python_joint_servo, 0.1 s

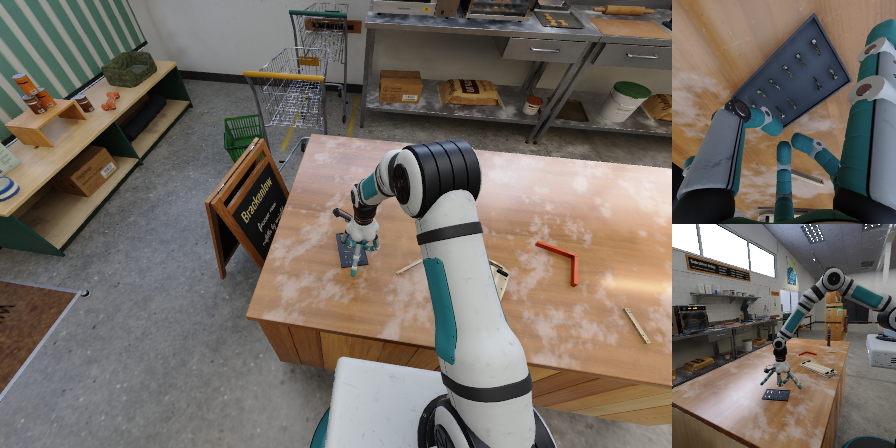R joints -20 52 93 0 36 99, 593 199 57, -1 -1 -100, 21 -98 0, 17, tips 0 -16 132, 112 -36 130, 10 13 132, -10 13 133, -113 -36 129. Torso joints 720. Base. Camera 18 200 900, 61 9 -78, 15 -99 0
arm.servo_j([-0.357, 0.902, 1.615, -0.005, 0.633, 1.722])
arm.gripper.move(0.017)
arm.move_thumb(0.000, -0.016, 0.132)
arm.move_index(0.112, -0.036, 0.130)
arm.move_middle(0.010, 0.013, 0.132)
arm.move_ring(-0.010, 0.013, 0.133)
arm.move_little(-0.113, -0.036, 0.129)
torso.move(0.720)
base.move(0.000, 0.000, 0.000)

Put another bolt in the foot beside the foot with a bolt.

arm.servo_j([-0.398, 0.987, 1.468, 0.005, 0.686, 1.747])
arm.gripper.move(0.018)
arm.move_index(0.113, -0.037, 0.129)
arm.move_middle(0.010, 0.014, 0.132)
arm.move_ring(-0.010, 0.013, 0.132)
arm.move_little(-0.112, -0.036, 0.130)
